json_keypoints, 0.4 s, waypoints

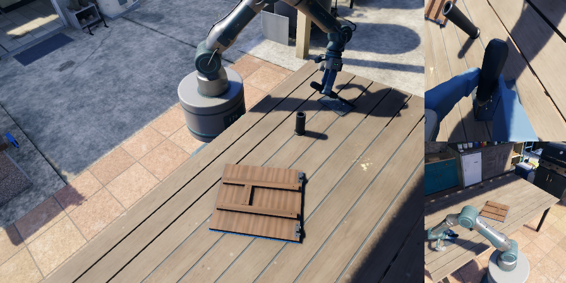R 498 251 830, 14 -56 -82, -63 58 -51, 29. Base. Camera 1053 -800 1770, -57 40 -72, 69 71 -15
{"arm": {"points": [481.0, 318.1, 927.5, 513.5, 236.7, 841.9, 482.6, 265.2, 817.1]}, "base": [0.0, 0.0, 0.000]}

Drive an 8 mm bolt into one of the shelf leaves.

{"arm": {"points": [481.2, 318.7, 927.8, 504.5, 245.9, 834.7, 491.6, 257.4, 824.6]}}
